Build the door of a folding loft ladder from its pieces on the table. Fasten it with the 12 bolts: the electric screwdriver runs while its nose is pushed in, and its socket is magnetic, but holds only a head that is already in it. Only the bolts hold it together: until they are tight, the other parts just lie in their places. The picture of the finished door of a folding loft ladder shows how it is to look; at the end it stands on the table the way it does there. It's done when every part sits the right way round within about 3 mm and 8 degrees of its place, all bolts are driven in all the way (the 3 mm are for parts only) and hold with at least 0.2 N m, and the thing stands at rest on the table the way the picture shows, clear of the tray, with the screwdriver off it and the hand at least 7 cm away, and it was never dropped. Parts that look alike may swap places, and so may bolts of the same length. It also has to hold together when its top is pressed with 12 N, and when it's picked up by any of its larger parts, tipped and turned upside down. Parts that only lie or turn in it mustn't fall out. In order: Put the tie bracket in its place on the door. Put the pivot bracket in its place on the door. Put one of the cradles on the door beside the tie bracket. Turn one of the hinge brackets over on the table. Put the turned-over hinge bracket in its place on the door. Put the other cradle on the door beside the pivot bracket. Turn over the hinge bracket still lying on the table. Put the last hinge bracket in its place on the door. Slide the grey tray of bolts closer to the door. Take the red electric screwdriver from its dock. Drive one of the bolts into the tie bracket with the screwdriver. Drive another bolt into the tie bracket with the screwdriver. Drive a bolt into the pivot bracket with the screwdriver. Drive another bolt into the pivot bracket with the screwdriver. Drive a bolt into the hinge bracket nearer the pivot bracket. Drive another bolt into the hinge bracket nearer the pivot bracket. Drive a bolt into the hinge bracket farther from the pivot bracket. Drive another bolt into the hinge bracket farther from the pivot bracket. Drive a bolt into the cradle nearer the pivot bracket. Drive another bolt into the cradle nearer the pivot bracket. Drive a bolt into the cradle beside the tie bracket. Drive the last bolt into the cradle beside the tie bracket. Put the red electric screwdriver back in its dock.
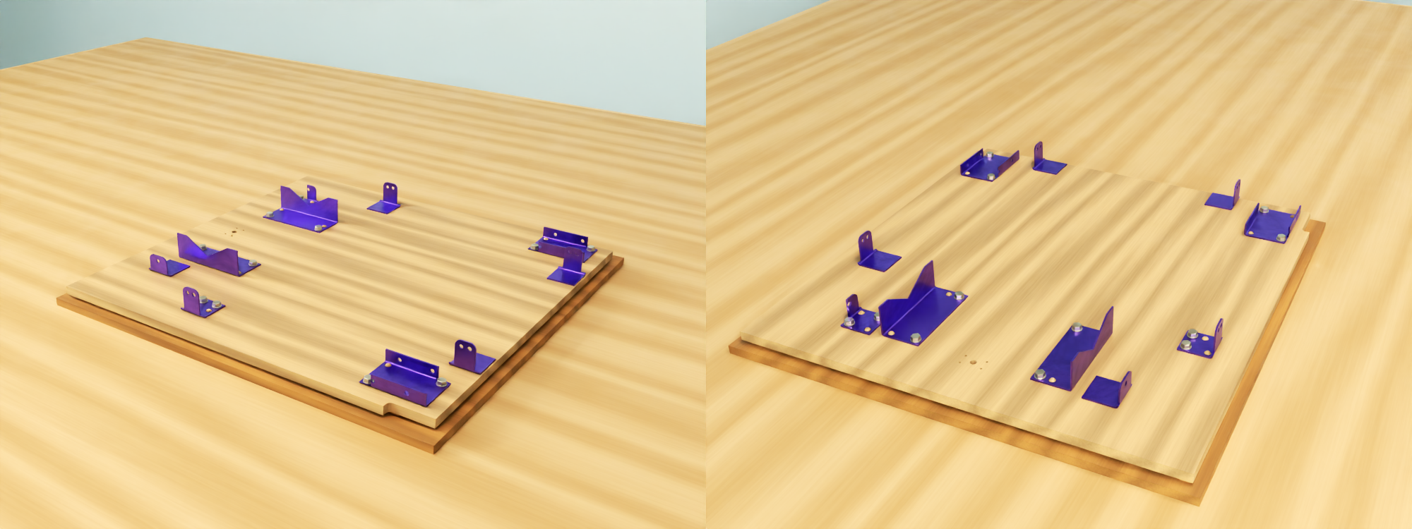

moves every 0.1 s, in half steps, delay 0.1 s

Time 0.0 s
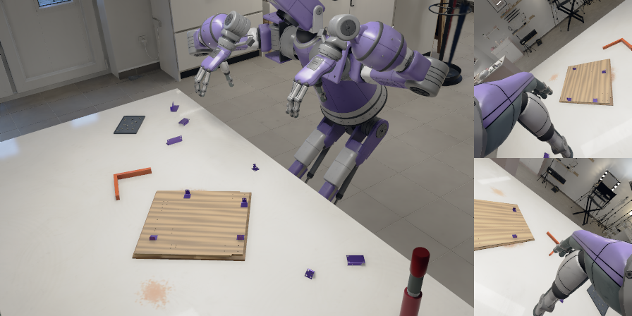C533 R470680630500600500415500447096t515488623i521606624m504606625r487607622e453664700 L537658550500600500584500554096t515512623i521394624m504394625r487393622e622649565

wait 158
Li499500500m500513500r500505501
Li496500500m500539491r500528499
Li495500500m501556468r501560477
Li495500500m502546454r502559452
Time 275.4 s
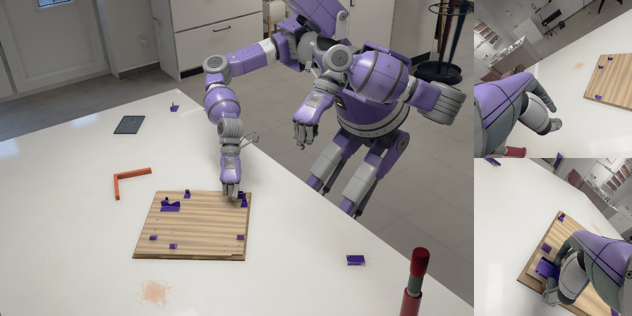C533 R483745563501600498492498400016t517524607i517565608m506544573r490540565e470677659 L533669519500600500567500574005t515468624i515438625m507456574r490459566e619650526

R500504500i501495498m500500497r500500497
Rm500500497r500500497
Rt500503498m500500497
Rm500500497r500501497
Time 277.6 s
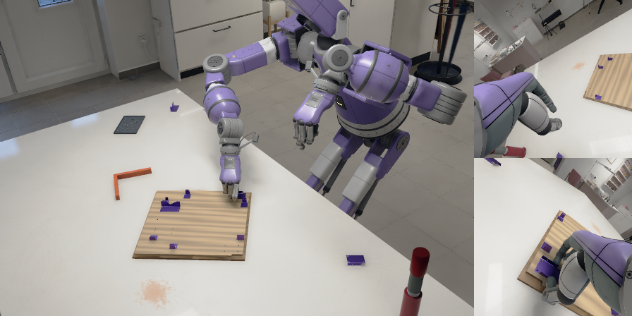C533 R483746563501600498492498400016t517525607i518566608m506545565r490542557e470676659 L533669519500600500567500574005t515468624i515438625m507456574r490459566e619650526

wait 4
Rt500501499i500498499
Rt500499500i500501500
hold
Rt500498500i500502500
Rt500498500i500503500
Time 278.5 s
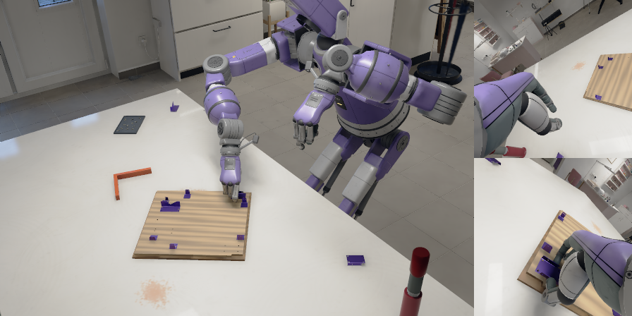C533 R483746563501600498492498400018t517523607i518567608m506545565r490542557e470676659 L533669519500600500567500574005t515468624i515438625m507456574r490459566e619650526

R500500500t499496500i499504500
Rt499495500i499506500m500499504r500499504
Rm500500506r500499505
Rt500499500m500500506r500498506
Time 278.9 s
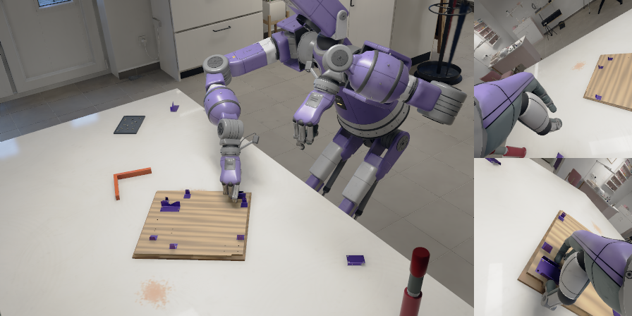C533 R483746563501600498492498400025t516518607i517572608m506544567r490541559e470677659 L533669519500600500567500574005t515468624i515438625m507456574r490459566e619650526

R500500500m500500505r500499505
R500496500m500499504
R500488500r500500502
R500472500t500502500
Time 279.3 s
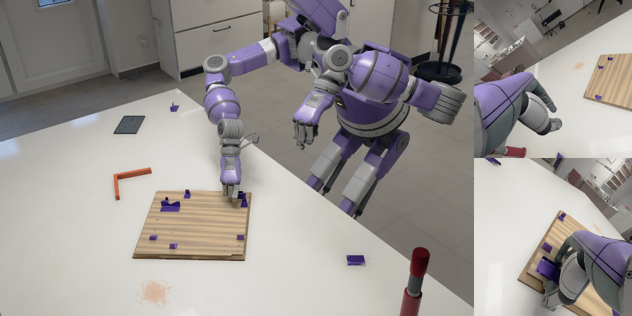C533 R483746563501600498492498400025t516518607i517574608m506543573r490540565e470676659 L533669519500600500567500574005t515468624i515438625m507456574r490459566e619650526

R500454500r500500501
R502448500
R502454500
R500470500
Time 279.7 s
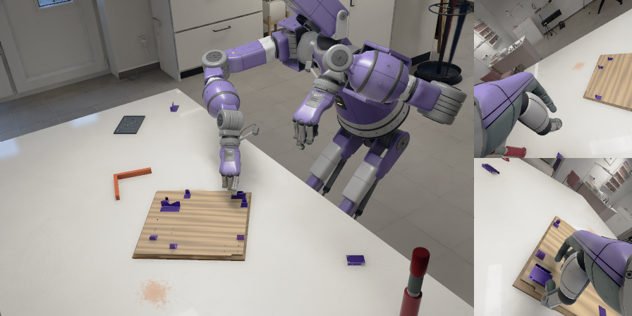C533 R484737563501600498492498400024t516520607i517574608m506543574r490540566e469672660 L533669519500600500567500574005t515468624i515438625m507456574r490459566e619650526

hold
hold
R500500500
hold
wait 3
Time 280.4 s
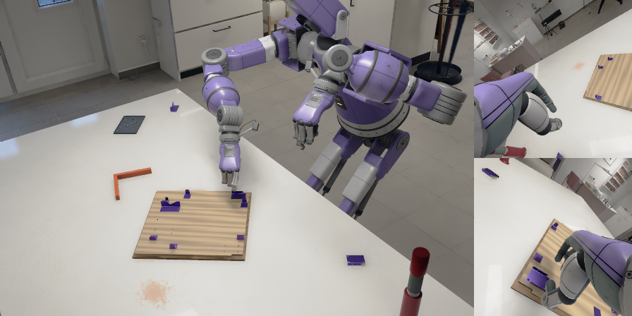C533 R484734563501600498492498400024t516520607i517574608m506543574r490540566e468670660 L533669519500600500567500574005t515468624i515438625m507456574r490459566e619650526

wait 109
B494497500
B482491500
B468484500
R504494507 B456479500
B449476500
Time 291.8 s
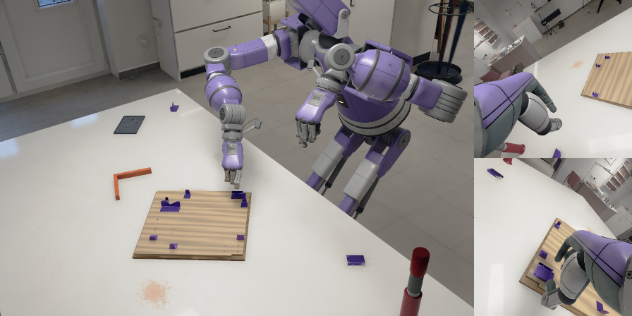C533 R487735569501600498492498400024t516520607i517574608m506543574r490540566e472670666 L536670524500600500567500574005t515468624i515438625m507456574r490459566e623650533

B448475499
B453477499
B462481500
B475488500
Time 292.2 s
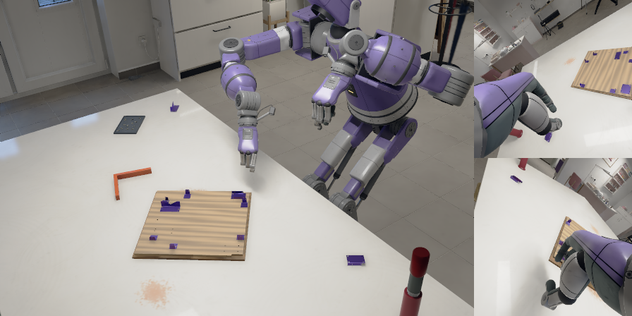C533 R499734590501600498492498400024t516520607i517574608m506543574r490540566e484670687 L549669545499600500567500574005t515468624i515438625m507456574r490459566e635650553

B489495500
hold
hold
hold
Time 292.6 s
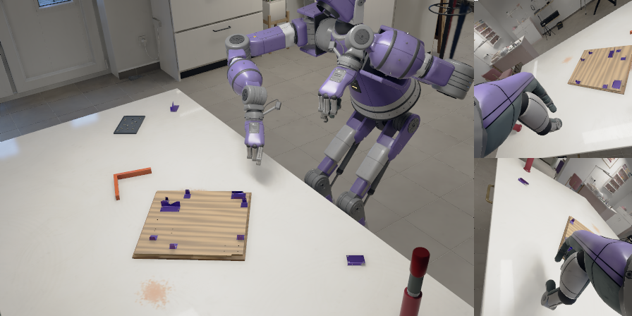C533 R503734596500600497492497400024t516520607i517574608m506543574r490540566e488670693 L553669552499600500567501574005t515468624i515438625m507456574r490459566e639650559

hold
hold
hold
hold
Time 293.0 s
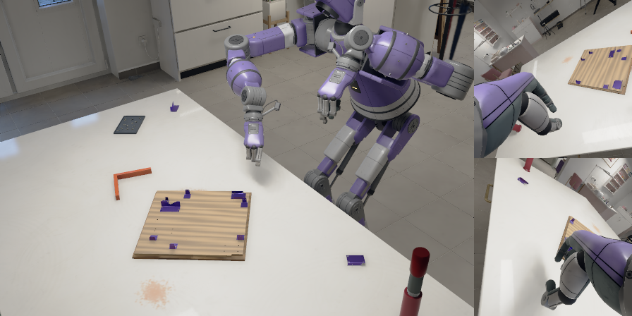C533 R503734596501600498492498400024t516520607i517574608m506543574r490540566e488670693 L552669551500600500567500574005t515468624i515438625m507456574r490459566e638650559

hold
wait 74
Rt500500502i499502503
Rt501494510i498509512
Rt502483516i498521516
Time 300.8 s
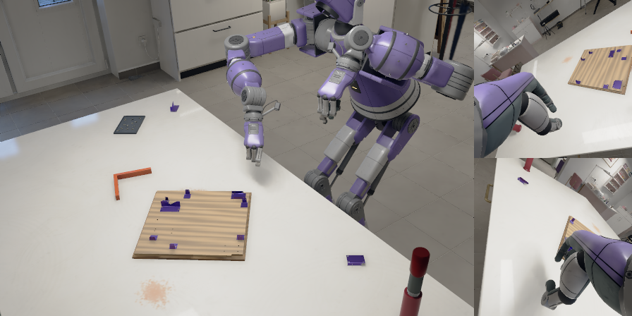C533 R503734596501600498492498400025t516520608i516575610m506543574r490540566e488670693 L552669551500600500567500574005t515468624i515438625m507456574r490459566e638650559

Rt499473514i499527511
Rt498475506i501518504
Rt499486500i501510499
Rt499493499
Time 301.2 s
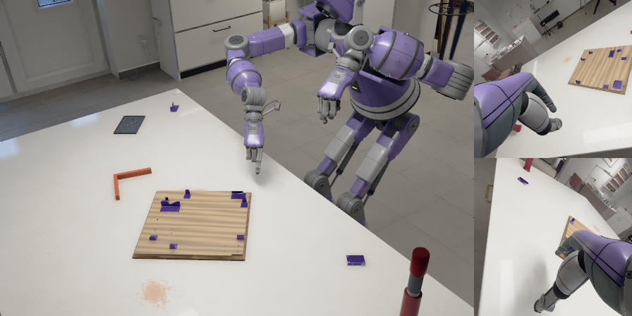C533 R503734596501600498492498400066t516492624i515603624m506543574r490540566e488670693 L552669551500600500567500574005t515468624i515438625m507456574r490459566e638650559

hold
Ri500501500
Rt500504501i500496501
R496500507500502500500t500512502i500486502
R488498517502506500500t500517502i500483502
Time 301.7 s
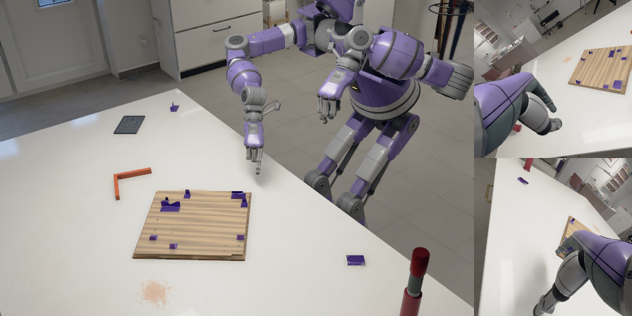C533 R503734596501600498492498400068t515490623i515603624m506543574r490540566e488670693 L552669551500600500567500574005t515468624i515438625m507456574r490459566e638650559

R476494536502512500500t500514501i500486501
R462490556504520501500t500510500i500488500
R449488573504526501500t500509500i500489500
R445484582506530501500t500511500i500489500e490480574
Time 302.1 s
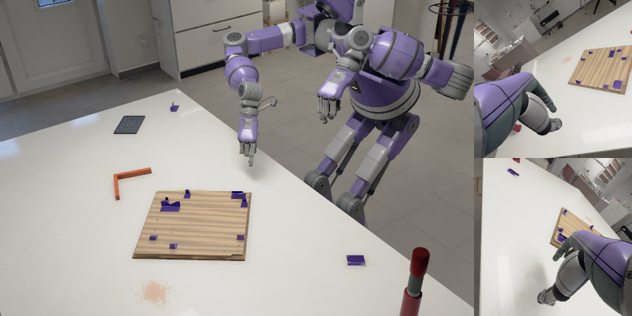C533 R497733605500600500481500402042t515507625i515584626m506543574r490540566e486670700 L552669551500600500567500574005t515468624i515438625m507456574r490459566e638650559

R440484588506532501500t500510500i500488500
R436484589508532500500t500509500i500488500
R436488587508532500500t500509500e500484572
R436488587507532503500t500510500i500494500
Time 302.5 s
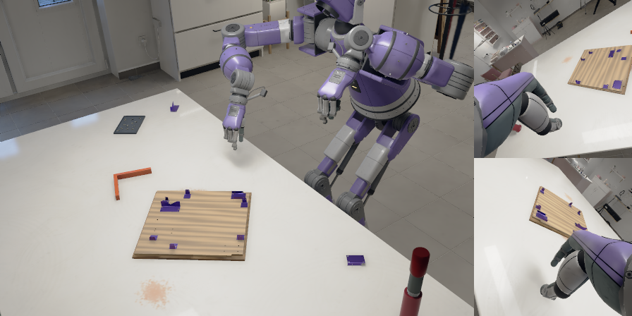C533 R484729623500600504459504409023t515518625i515569626m506543574r490540566e485666716 L552669551500600500567500574005t515468624i515438625m507456574r490459566e639649559

R434490589507532503500t500501499i500496499
R434490589507532503500t501512497i502485496m500500499r500500499e511486565
R435492593509532504500t502523493i504475491m500500497r500500497
R437492591509532504500t503529490i505473488
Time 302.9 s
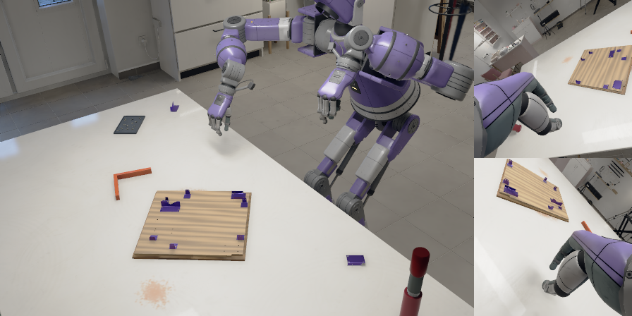C533 R470727642500600508438506422007t516529623i516558623m507543573r490540566e486664731 L552669551500600500567500574005t515468624i515438625m507456574r490459566e638650559

R437494591507532504500t502519493i503485493m500500497r500500497
R437496593507532504500t499491503i497516505m500500502r500500502e520492551
R439500590507532504500r500500503
R438502588507532504500t499491503
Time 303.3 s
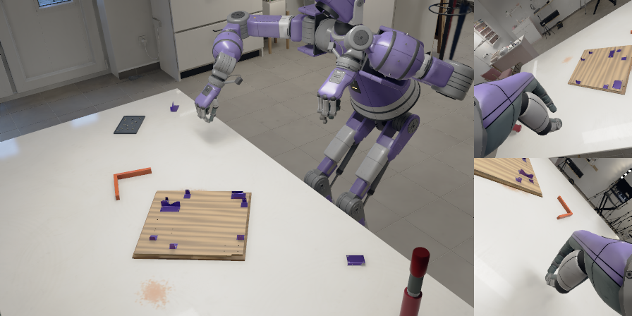C533 R457726662499599513422507438000t516536622i517554623m507543572r490540564e490663743 L552669551499600500567501574005t515468624i515438625m507456574r490459566e638650559

R439506590507534504500m500500502
R438502588506534507500
R438504588506532507500
R438502588508532506500e511496522
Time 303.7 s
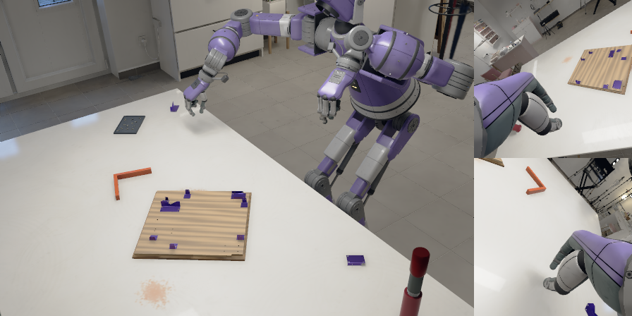C533 R444727680499598518409507459009t515529624i515564625m507543575r490540566e494663750 L552669551500600500567500574005t515468624i515438625m507456574r490459566e639649559

R438502588508532508500
R437504591508532508500
R439510592506532509500
R440514594506532509500
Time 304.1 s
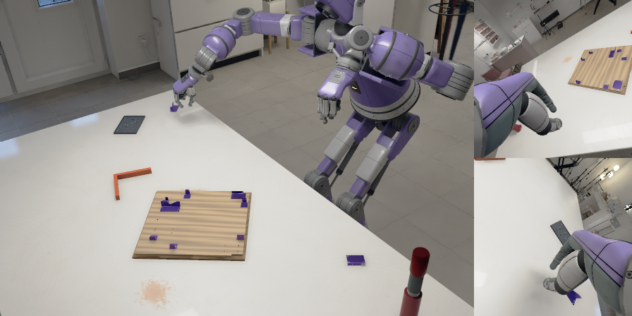C533 R431727699499597523402503481009t515529624i515564625m507543575r490540566e496663755 L552669551499600500567500574005t515468624i515438625m507456574r490459566e638650559

R438514594506532509500e502502501
R439514590506530509500
R443512583506528509500
R453512570506524509500
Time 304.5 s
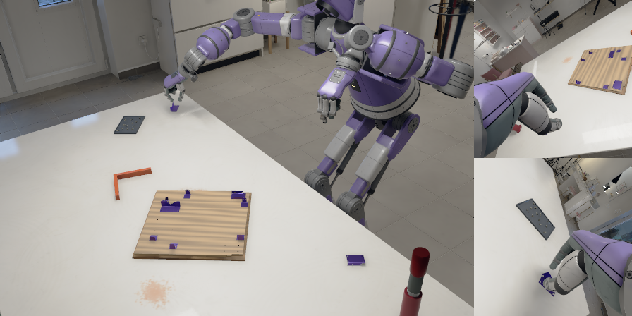C533 R418730719499596527400498504009t515529624i515564625m507543575r490540566e497664755 L552669551500600500567500574005t515468624i515438625m507456574r490459566e639649559

R463506552506520507500
R475504533503514505500
R485502516
hold
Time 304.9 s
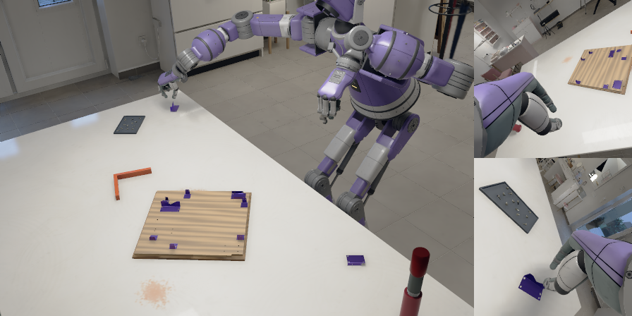C533 R411732729499596529402494517009t515529624i515564625m507543575r490540566e495666753 L552669551500600500567500574005t515468624i515438625m507456574r490459566e639649559

hold
hold
hold
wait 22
R500504502
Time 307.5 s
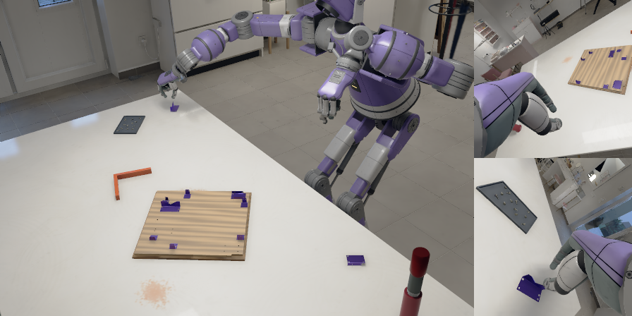C533 R411732729499596530402493517009t515529624i515564625m507543575r490540566e495666752 L552669551500600500567500574005t515468624i515438625m507456574r490459566e639649559

R500510502
R502522501
R502534501
R502540501500502500500
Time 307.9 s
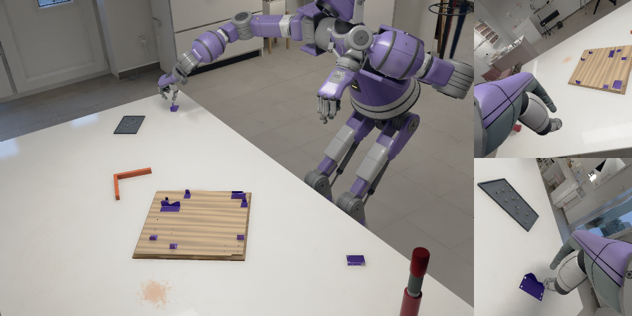C533 R411735729499596530402493517009t515529624i515564625m507543575r490540566e495667752 L552669551500600500567500574005t515468624i515438625m507456574r490459566e639649559

R502544501
R500540502
R500530502
R500518502
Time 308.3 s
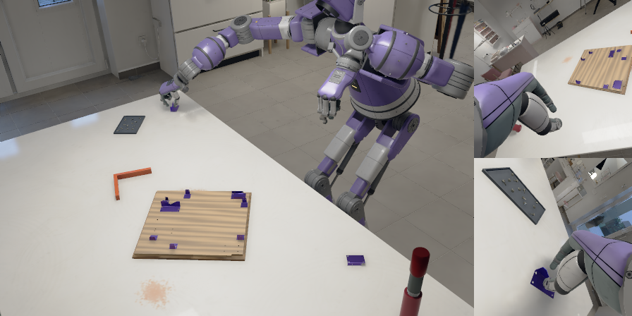C533 R411744730499596530402494518009t515529624i515564625m507543575r490540566e495670750 L552669551500600500567500574005t515468624i515438625m507456574r490459566e639649559

R500512500
R500508500
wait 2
Rt502500500
hold
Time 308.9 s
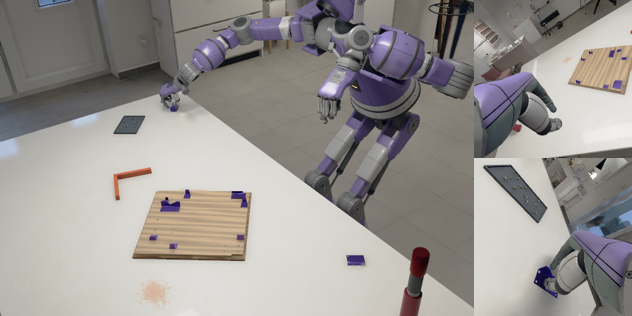C533 R411745730499596529402493518009t514529624i515564625m507543575r490540566e494671750 L553669551500600500567500574005t515468624i515438625m507456574r490459566e639649559

hold
R499504502
R499502502
R499500502t501504500i500496500
hold
Rt500504500i500496500
Rt500504500i500496500
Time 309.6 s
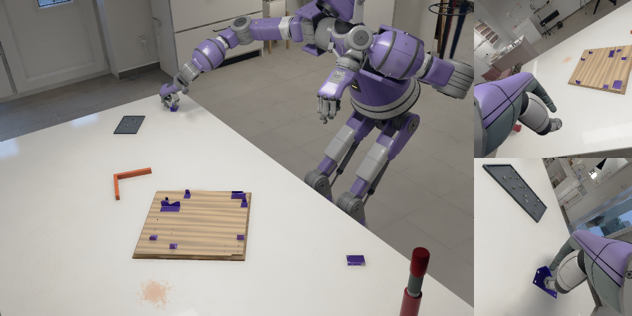C533 R411745730499596530402494518005t515532624i515561625m507543575r490540566e494671750 L552669551500600500567500574005t515468624i515438625m507456574r490459566e639649559

Ri500496500
Rt500504500i500495500
Rt500499500i500495500
R500500500i500495500
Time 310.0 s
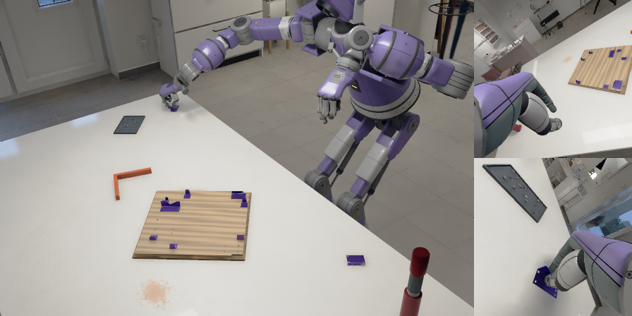C533 R411745730499596530402493518000t515536624i516556626m507543575r490540566e494671750 L552669551500600500567500574005t515468624i515438625m507456574r490459566e639649559

Rt501500500i500496500
Rt501506499i501496498m500500498r500500499
Rt501508499i501495498m500500497r500500497
Ri501496498m500500497
